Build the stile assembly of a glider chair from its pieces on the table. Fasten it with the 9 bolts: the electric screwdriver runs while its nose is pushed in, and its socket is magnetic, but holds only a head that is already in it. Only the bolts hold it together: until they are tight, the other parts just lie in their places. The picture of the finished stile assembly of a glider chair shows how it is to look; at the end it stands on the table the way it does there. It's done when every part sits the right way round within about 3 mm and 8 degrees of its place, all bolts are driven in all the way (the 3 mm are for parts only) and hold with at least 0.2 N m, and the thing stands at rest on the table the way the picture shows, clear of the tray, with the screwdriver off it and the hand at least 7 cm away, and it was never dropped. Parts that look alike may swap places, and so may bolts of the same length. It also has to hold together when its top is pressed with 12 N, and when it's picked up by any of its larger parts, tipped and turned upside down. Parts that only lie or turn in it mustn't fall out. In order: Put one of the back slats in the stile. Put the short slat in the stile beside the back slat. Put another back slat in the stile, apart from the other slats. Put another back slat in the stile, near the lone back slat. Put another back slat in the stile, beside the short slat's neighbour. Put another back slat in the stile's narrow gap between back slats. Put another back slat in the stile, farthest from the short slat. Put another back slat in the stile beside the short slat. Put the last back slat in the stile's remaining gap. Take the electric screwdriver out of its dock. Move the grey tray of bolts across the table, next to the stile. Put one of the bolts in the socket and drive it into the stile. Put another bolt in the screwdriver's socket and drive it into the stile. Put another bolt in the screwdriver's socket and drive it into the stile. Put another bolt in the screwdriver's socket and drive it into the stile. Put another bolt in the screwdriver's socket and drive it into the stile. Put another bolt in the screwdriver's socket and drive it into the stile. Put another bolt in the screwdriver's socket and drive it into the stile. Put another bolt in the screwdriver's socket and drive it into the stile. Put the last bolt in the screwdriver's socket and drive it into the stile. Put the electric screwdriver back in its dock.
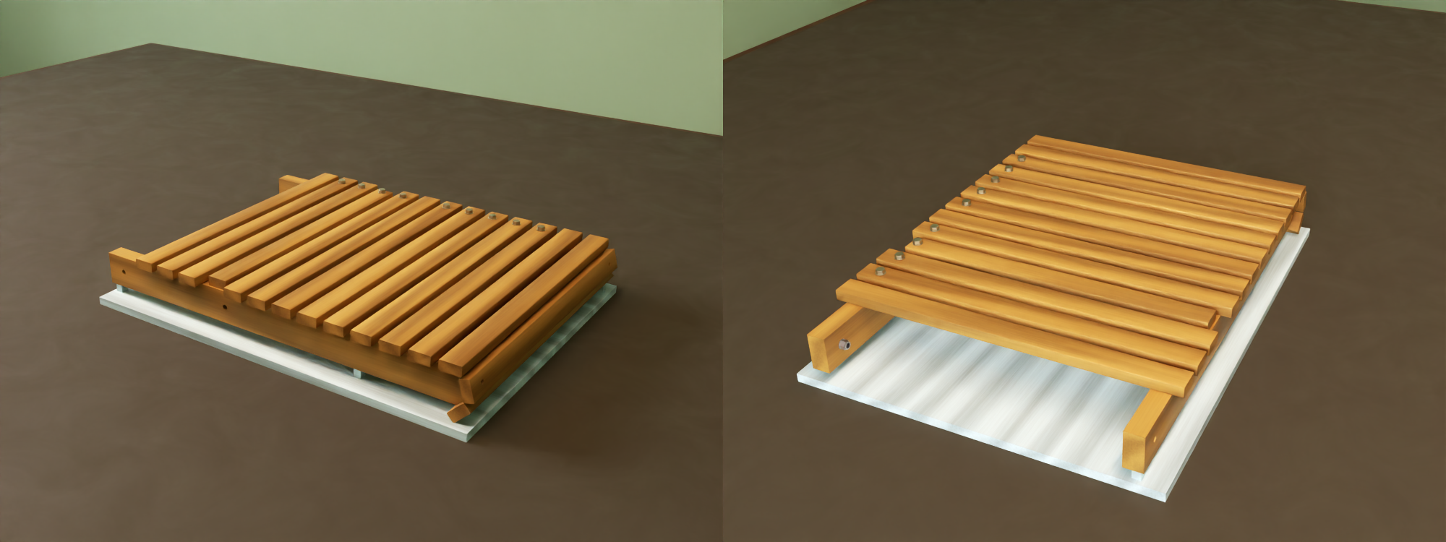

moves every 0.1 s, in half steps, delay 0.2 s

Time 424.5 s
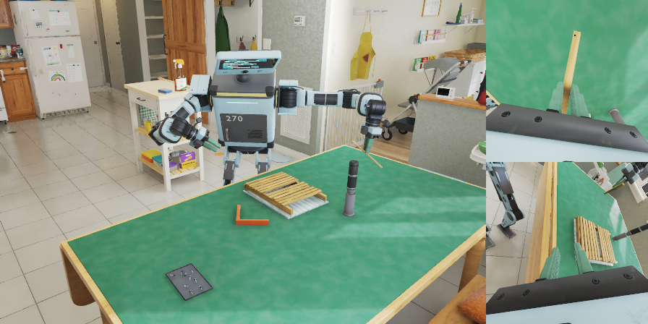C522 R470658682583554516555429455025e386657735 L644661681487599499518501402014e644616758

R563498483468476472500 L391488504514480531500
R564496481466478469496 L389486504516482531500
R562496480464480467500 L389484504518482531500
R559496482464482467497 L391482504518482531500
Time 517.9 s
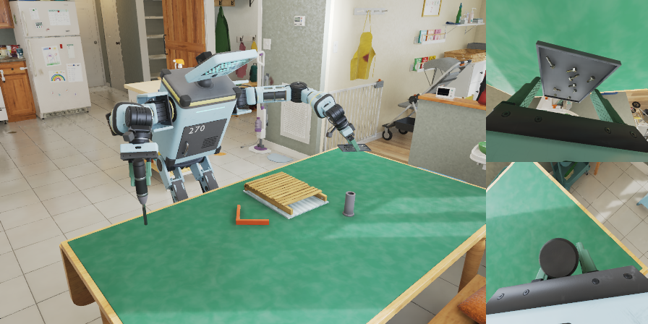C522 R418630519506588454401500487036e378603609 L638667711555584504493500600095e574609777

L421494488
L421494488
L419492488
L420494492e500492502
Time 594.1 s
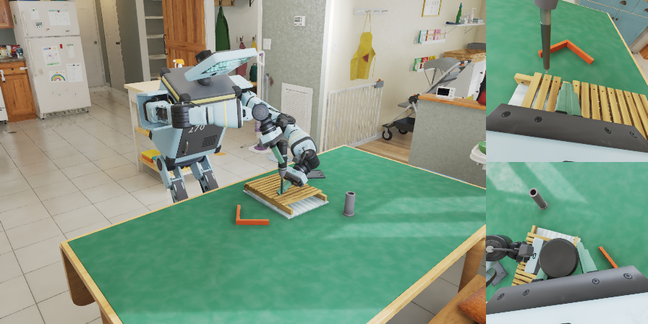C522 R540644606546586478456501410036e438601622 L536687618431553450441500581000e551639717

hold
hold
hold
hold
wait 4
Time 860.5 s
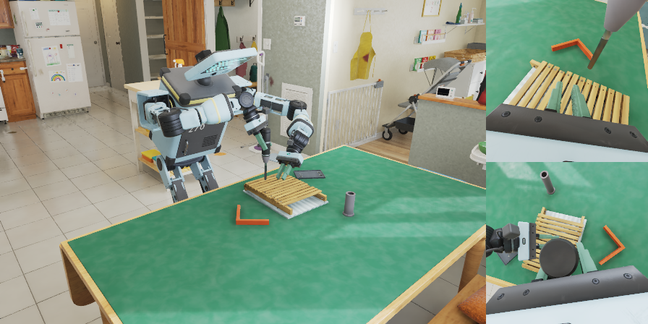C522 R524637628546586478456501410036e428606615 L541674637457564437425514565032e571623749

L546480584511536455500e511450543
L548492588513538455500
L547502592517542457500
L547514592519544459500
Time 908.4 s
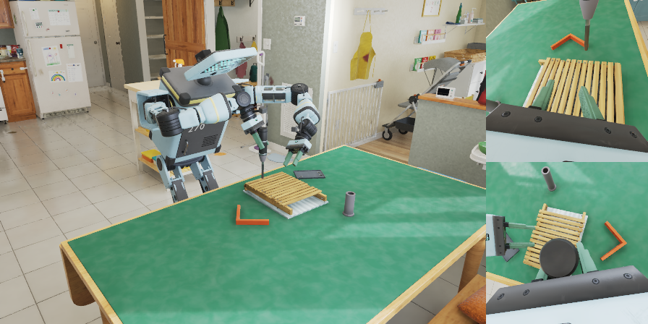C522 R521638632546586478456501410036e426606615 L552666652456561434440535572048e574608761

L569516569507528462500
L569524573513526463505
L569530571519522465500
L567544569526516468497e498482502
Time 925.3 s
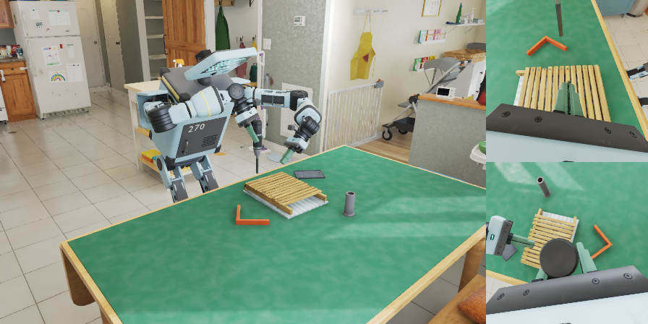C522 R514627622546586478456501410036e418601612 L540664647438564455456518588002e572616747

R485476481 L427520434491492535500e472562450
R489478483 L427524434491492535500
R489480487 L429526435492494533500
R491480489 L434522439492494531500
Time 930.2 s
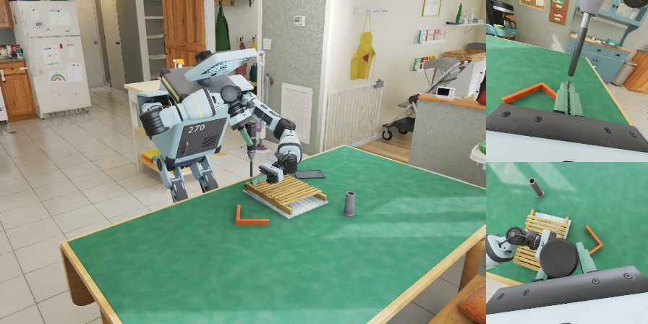C522 R509628614546586478456501410036e411604610 L507672615420516442441500581002e552647723

hold
R500500502
hold
R502498504
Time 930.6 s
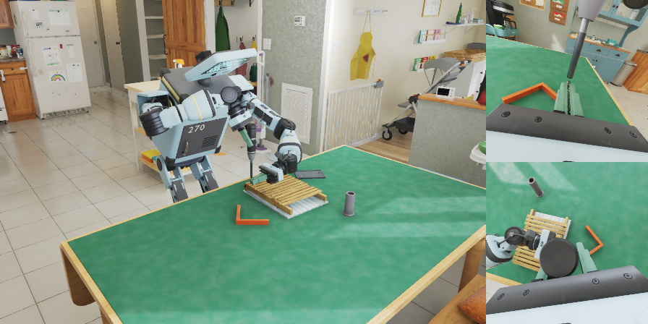C522 R509629614546586478456501410036e411604610 L507672615420516442441500581002e552647723

R504498504
R504498502
R502500500
hold
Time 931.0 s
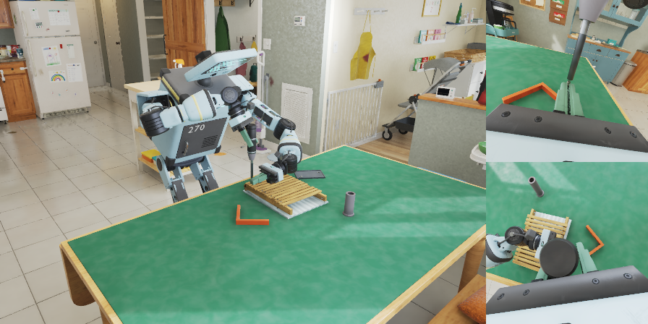C522 R509629615546586478456501410036e412604610 L507672615420516442441500581002e552647723

hold
R498498498
R496498498
R496498498
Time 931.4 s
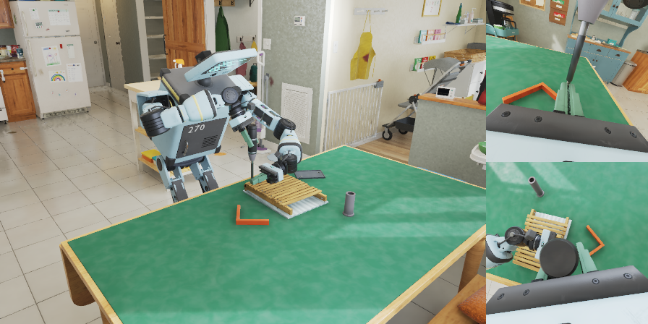C522 R510630614546586478456501410036e412604610 L507672615420516442441500581002e552647723

R496498500
R496500502
R498500504
R500498504
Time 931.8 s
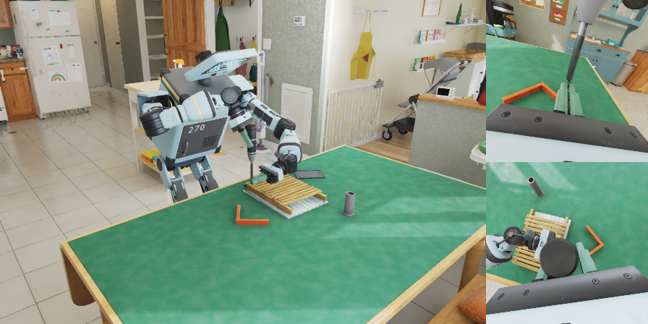C522 R509630614546586478456501410036e411605610 L507672615420516442441500581002e552647723

R502498504
R504498502
hold
R500500500
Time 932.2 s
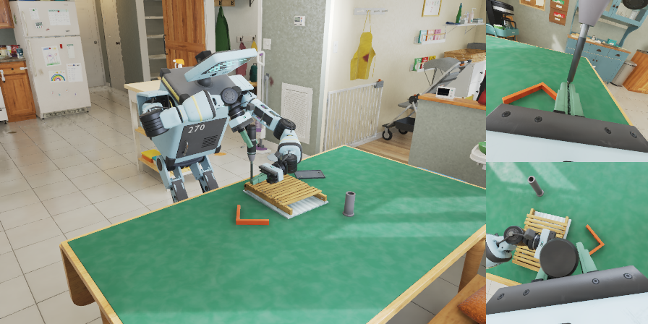C522 R509630615546586478456501410036e411605610 L507672615420516442441500581002e552647723

hold
R498498500
R498498500
hold
hold
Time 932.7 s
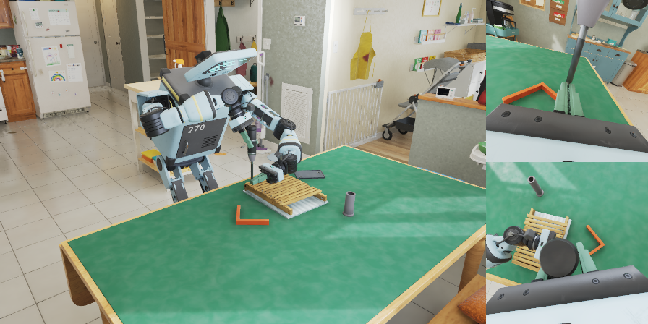C522 R509631614546586478456501410036e412605610 L507672615420516442441500581002e552647723

R500498500
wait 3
Re510530501
hold
R498502500
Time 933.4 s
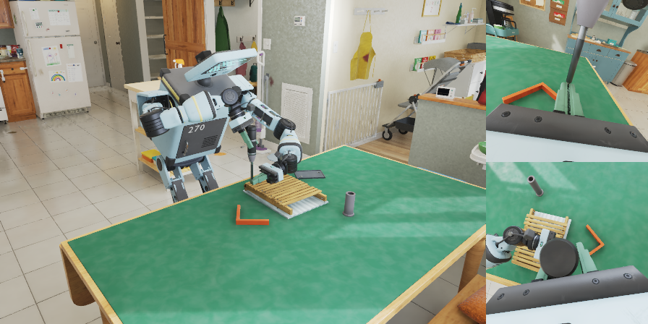C522 R509630614546586478456501410036e412607610 L507672615420516442441500581002e552647723

R494502498
hold
R498498500
hold
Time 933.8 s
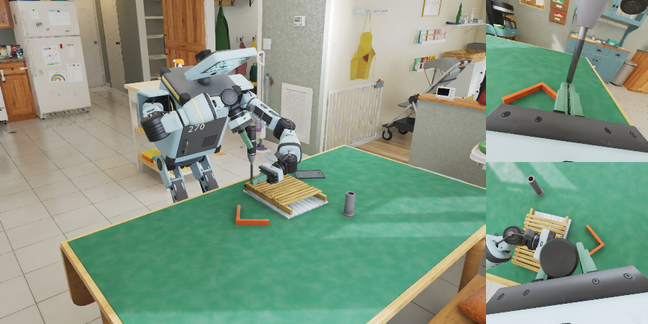C522 R509631614547586478456501410036e412609610 L507672615420516442441500581002e551647723

R502500502
R504500502
hold
R504498502
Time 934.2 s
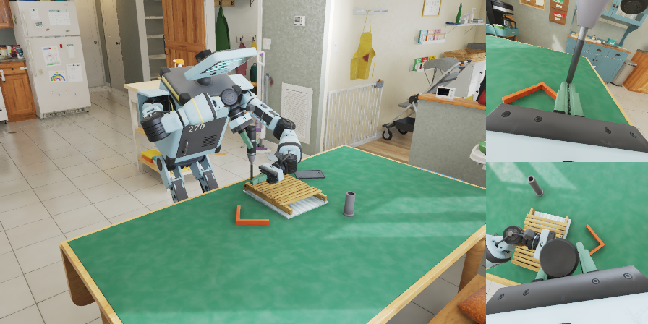C522 R509631614547586478456501410036e412609610 L507672615420516442441500581002e551647723

hold
R502500500
R500500500
R498500498
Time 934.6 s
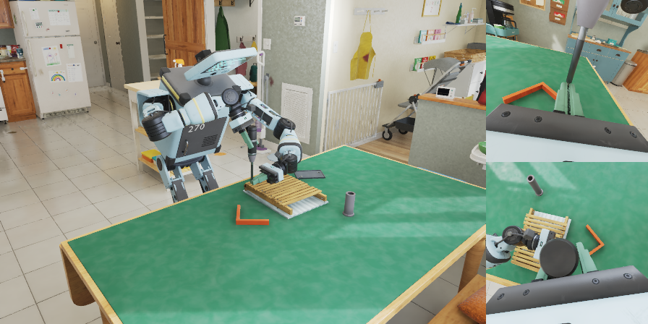C522 R509631614546586478456500410036e413609610 L507672615420516442441500581002e551647723

R496498498
hold
R496500500
R498500502
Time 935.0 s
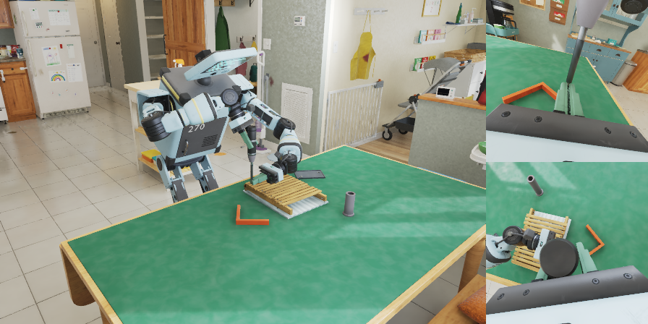C522 R509631614546586478456501410036e412609610 L507672615420516442441500581002e551647723

hold
R502498502
R502498504
R504500504
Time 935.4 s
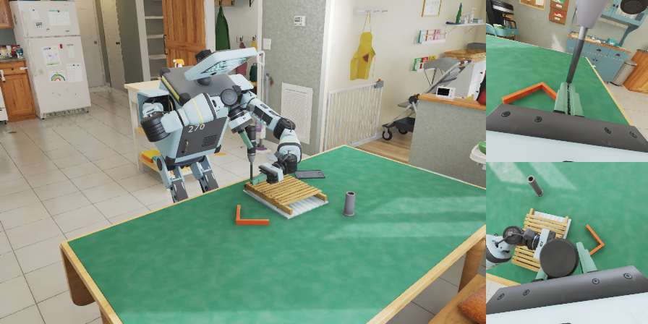C522 R509631614547586478456501410036e412609610 L507672615420516442441500581002e551647723

R502500502
R500498500
R498498498
hold
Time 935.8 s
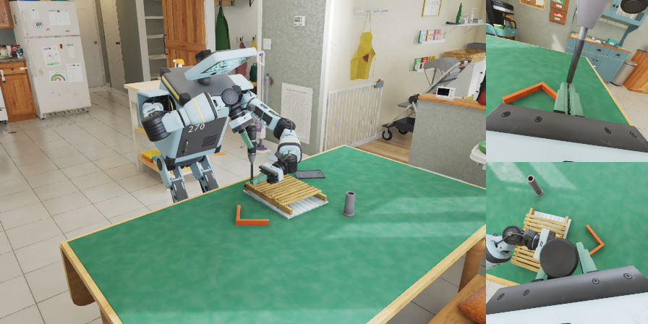C522 R509631615546586478456500410036e413609610 L507672616420516442441500581002e551647723

R500500500
hold
hold
hold
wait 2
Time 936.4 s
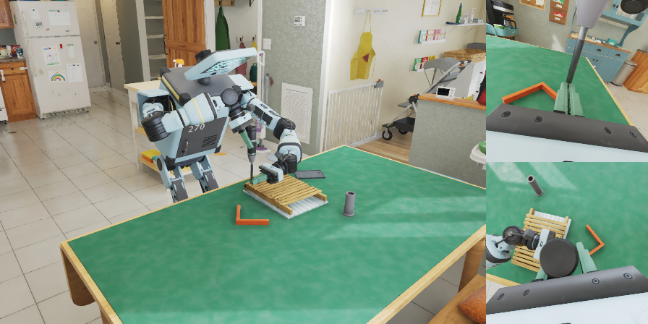C522 R509631614546586478456501410036e413609610 L507672615420516442441500581002e551647723

hold
Re502510500
hold
hold
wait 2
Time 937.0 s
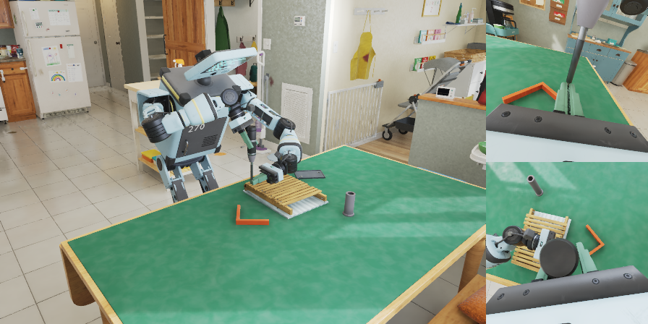C522 R509631614546586478456501410036e413610610 L507672615420516442441500581002e551647723

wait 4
R500498500500504500500
R500498500500512498500
R500498498500520498500
R500498498500528500500
R500498498500532500500
R498496500500534498500
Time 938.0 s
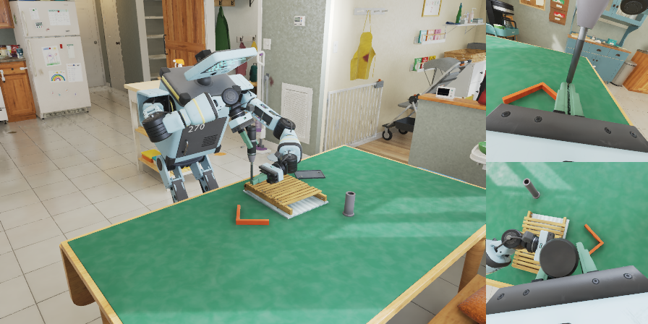C522 R509631614544586473446501416036e415609611 L507672615420516442441500581002e551647723

R498496500500536498500
R498496500500538498500
R498496498500538498500
R498498498500536498500
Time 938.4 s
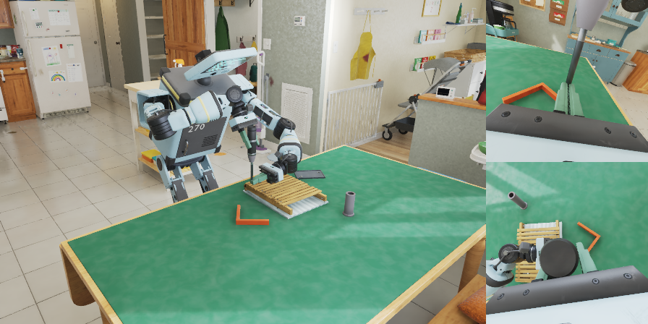C522 R509631614535586463426501433036e420607612 L507672615420515442441500581001e551647723

R498498500498536500500e525484510
R498496500498536500500e523472512 Le506500500
R498494500500536498500e521466514
R498490498498538498500e519458515 L502494500498500500500
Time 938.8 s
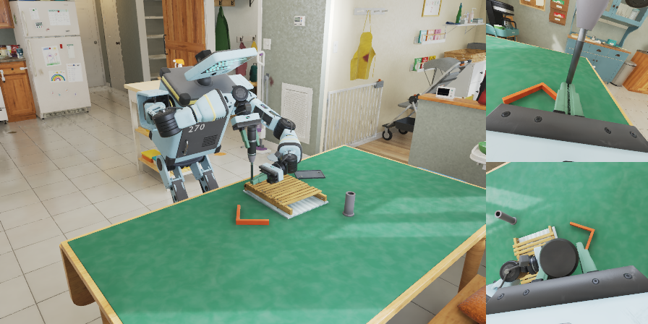C522 R508632613523586455410500456036e426604615 L507672615420516442441499581002e552648723

R496502500500536500500e523466516
R498498500498536500500e521466518
R498494500498536498500e523464520 L500498500e504500498
R498496500498538500500e522468522
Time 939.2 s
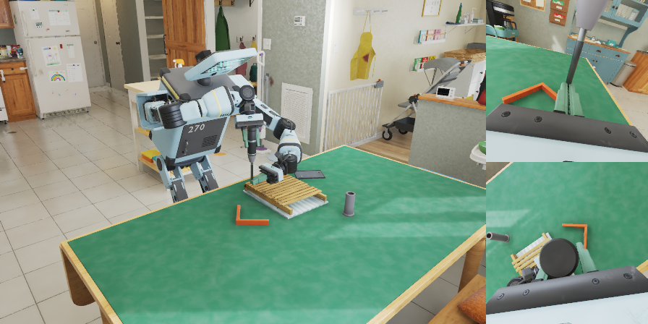C522 R508631613512586451402501479036e429598617 L507672616420515442441500581001e552647723

R498498500498534500500e522472522
R500490500496530498500e518466521
R498498500498520498500
R500496500
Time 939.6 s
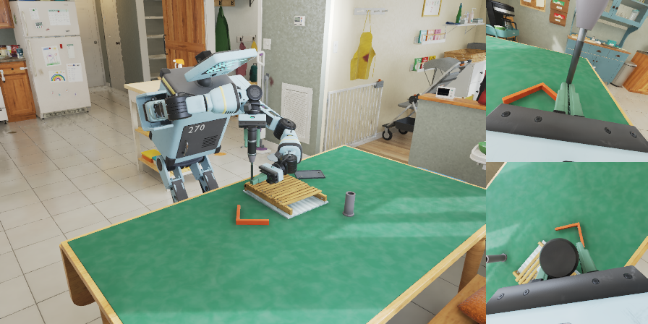C522 R507631613496586449400501508036e435590623 L507672615420515441441500581001e552647723

hold
hold
hold
hold
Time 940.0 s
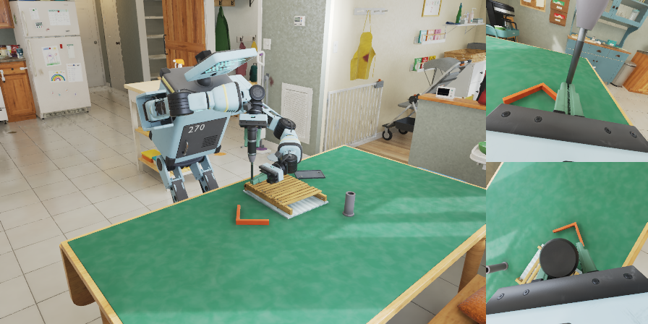C522 R507631613493586450401501514036e436589623 L507672615420515441441500581001e552647723

L498502500500500498514
L498502500500500500511
hold
L502498500500500500500
hold
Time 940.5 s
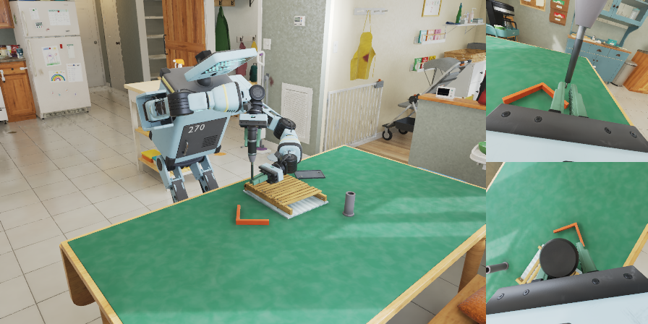C522 R507631613494586449401501514036e436589623 L507672615420515441441500581013e552647723

R500496502e500488506
R500490502 L502500502
R500482502e499476508 L507498509
R500472502500498500500 L515492515500502498503
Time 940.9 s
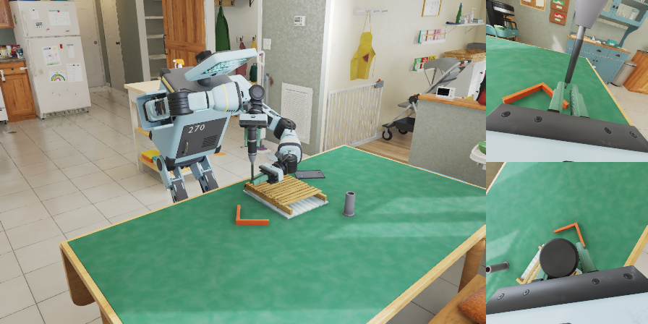C522 R507631613494586449401501514036e435588624 L507672615420515442441500581012e553648723

R501480508502490500500 L520502532502506494500
R507490515506476502500e490490499 L521514548507510488493
R514496525508458503500 L519516564510518479500
R517508535508442503500 L516524581512526473491
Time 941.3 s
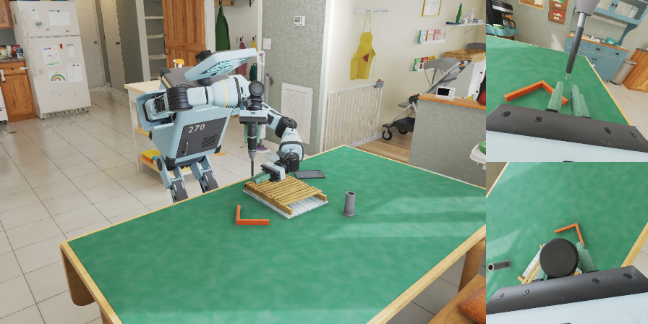C522 R507627614495586450401501511036e435585625 L510672619420517443442500582015e554646726

R519520543508430501500 L512528589514530469500
R522524550506422498500 L509532593516530469495
R524528552502420496500 L506532579514526473500
R526528552498420496500 L504532560512522479500
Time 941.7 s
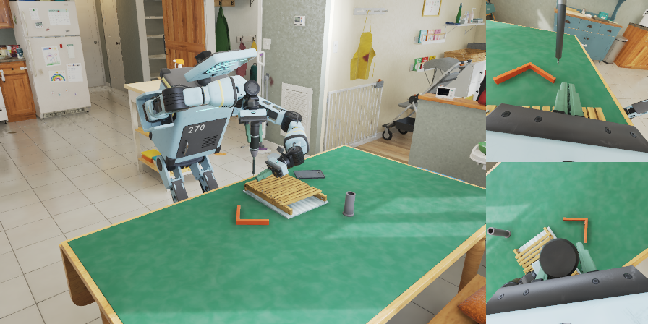C522 R512630622517589458407500464036e429587620 L513677638416540462459502591000e564636734

R521532546494428494500 L499530536507514486500
R517534539494438494500 L497530516502508494500e498498496
R510534529496456496500 L496522504
R507530519496474496500 L496512500
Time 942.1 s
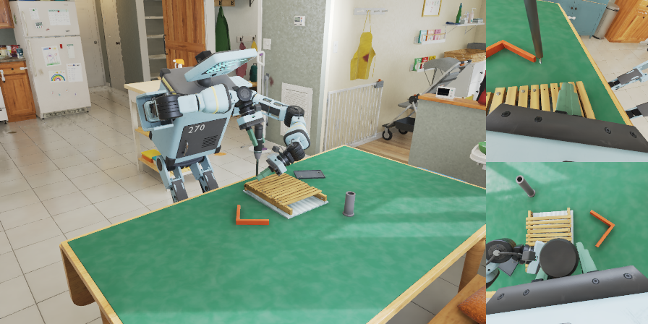C522 R517637632540587472441502420036e424594616 L514684649419553476472500596000e565634736

R503524510498488498500 L496506500
R502516504500496500500
R500506500
hold
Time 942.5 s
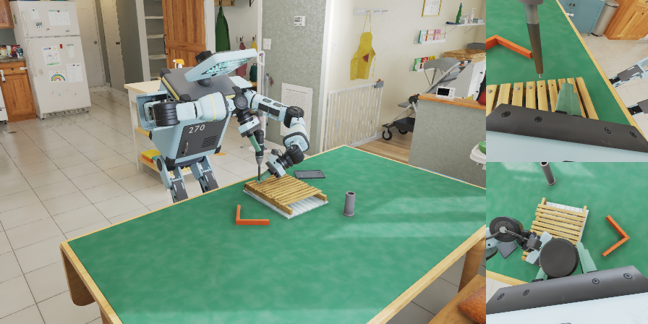C522 R518643636546586478456501410036e423598615 L513687649418553477473500596000e564634735

L500500500
hold
hold
hold
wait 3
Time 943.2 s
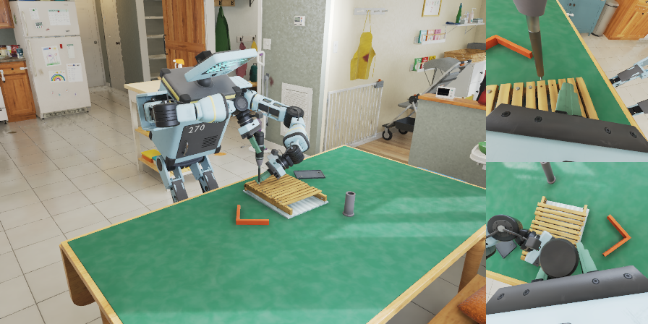C522 R518644636546586478456501410036e423598615 L513687649418553477473500596000e564634735

hold
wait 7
R500500502
R500506500 L500504500
R502512500 L500508500
